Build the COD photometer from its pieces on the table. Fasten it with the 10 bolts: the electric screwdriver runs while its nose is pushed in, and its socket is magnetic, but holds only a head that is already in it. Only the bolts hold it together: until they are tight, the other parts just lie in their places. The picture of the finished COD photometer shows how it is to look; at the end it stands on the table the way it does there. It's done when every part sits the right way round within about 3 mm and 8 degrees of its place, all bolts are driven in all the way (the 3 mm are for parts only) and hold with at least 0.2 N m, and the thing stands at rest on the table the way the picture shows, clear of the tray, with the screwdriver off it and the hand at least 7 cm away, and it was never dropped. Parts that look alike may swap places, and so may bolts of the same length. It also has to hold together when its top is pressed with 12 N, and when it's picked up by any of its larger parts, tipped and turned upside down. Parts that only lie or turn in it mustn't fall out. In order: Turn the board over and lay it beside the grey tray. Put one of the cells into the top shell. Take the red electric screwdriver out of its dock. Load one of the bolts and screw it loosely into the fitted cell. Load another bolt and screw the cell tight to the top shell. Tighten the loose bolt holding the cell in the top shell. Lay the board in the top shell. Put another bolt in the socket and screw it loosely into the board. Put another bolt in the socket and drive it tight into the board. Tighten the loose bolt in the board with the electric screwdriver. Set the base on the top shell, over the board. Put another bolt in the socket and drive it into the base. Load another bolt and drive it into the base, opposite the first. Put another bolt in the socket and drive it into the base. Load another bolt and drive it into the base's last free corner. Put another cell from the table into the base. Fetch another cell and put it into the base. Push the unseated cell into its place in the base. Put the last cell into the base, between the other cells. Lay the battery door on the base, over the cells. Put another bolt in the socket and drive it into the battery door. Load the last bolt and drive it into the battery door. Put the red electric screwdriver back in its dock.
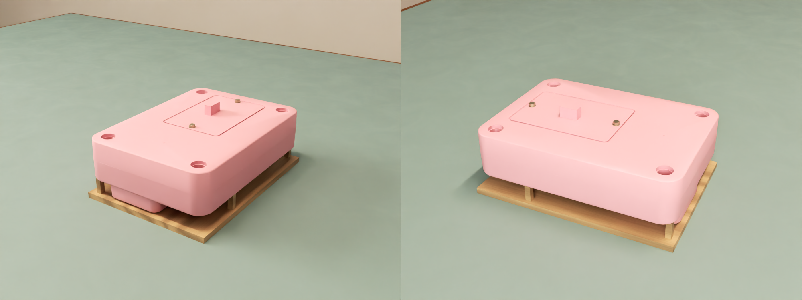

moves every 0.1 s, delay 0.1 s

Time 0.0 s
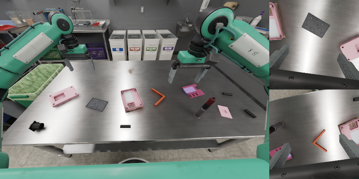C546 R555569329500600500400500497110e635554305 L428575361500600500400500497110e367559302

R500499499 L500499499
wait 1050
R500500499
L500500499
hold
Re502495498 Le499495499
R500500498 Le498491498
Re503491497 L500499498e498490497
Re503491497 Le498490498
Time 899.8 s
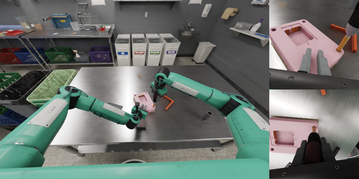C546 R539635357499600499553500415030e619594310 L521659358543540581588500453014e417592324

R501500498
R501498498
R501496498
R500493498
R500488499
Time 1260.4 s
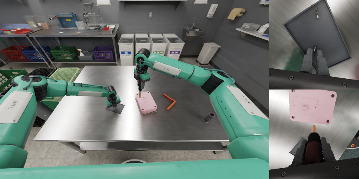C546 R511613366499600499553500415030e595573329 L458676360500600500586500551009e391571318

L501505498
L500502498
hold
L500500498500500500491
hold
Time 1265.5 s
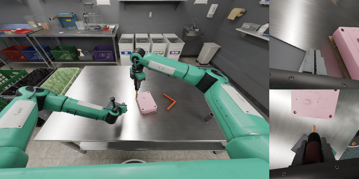C546 R500612367499600499551499414030e586572332 L480657363523545587597485482002e388585314

R459494503501502500500 L522483503533505507500
R469500502 L517490508523503505500
R483507500 L511496517511501503500e517505507
R495508499 L506500516
R500503499
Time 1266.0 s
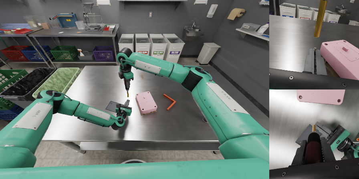C546 R487614368500600499550500413030e573572334 L488653368526515595597500474002e398591317

L500499500500500500500
hold
hold
hold
hold
hold
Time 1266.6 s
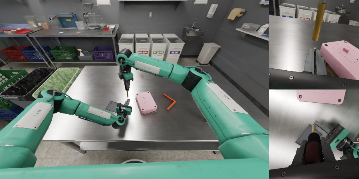C546 R487614368499600499550500413030e573572334 L488653369526515595597500474002e398591317

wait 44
R501501499
R502506499
R503509500
R503509499
R503506499
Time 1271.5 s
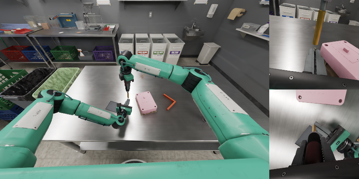C546 R488618368499600499550500413030e574574334 L488653369526515595597500474002e398591317

R502502498
hold
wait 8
R500499499
R500501499
R500503499
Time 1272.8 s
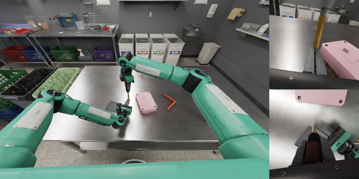C546 R488619368499600499550500413030e574574333 L488653369526515595597500474002e398591317

R500504499
R500506499
R501507498
R501506498
R501505498
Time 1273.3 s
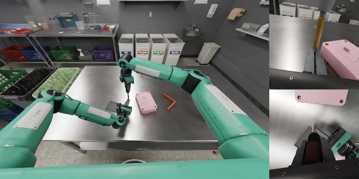C546 R488621368499600499550500413030e574575333 L488654369526516595597500474001e398591317

R501503498
R501498499
R501495499
hold
R500499498
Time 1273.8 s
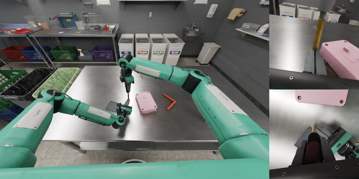C546 R488620368499600500550500413030e574575333 L488653369526516595597500474001e398591317

hold
hold
hold
hold
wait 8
L501499499501500500515
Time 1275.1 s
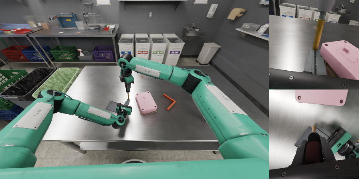C546 R488620368500600500550500413030e574575333 L488653369526516595597500474001e398591317

L501499499501500500513
L500499499500500500500
L500499499
hold
hold
hold
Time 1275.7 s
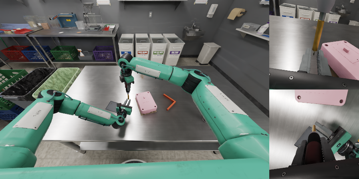C546 R488620368499600499550500413030e574575333 L488653369526515595597500474014e398591317

hold
hold
hold
hold
hold
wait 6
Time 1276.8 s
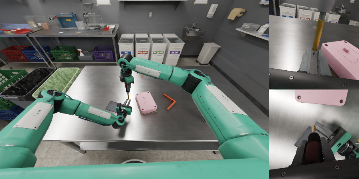C546 R488620368499600499550500413030e574575333 L488653369526515595597500474014e398591317

hold
hold
hold
hold
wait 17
R501493499
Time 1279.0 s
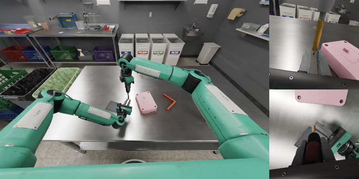C546 R488620368499600499550500413030e574575333 L488653369526515595597500474014e398591317

R501483500
R508479505
R520483513
R532491522 L506498499499499500500
R539495527 L516497498496496501500
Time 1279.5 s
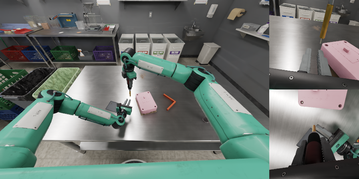C546 R495613374499600499550500413030e579571333 L489653369525516595597500474014e399592317

R541502528 L527495496492492501500
R542510529 L536493495489490501500e538505512
R541515528 L540492494488488502500
R538516526 L540492493488487502500
R528516519 L533499493489489501500
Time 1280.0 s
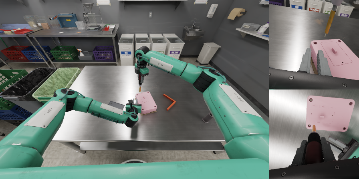C546 R516619389499600499550500413030e589572331 L506650367507534594600499493014e417595322

R515517510 L522510498493493501500
R504513502 L511518503496497501500
R499506499 L504520506499499500500
L500514505
L500507501500500500500
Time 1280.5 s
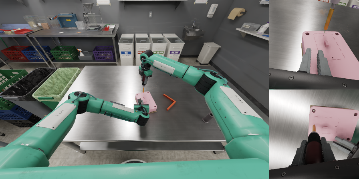C546 R520625392499600499550500413030e590575330 L512658368500540592600500500014e427601321

hold
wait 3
L499499499
hold
hold
hold
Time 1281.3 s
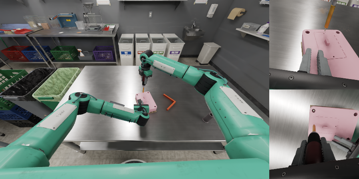C546 R520625392499600499550500413030e590575330 L513658368500541591600500500014e427601321

hold
hold
hold
hold
hold
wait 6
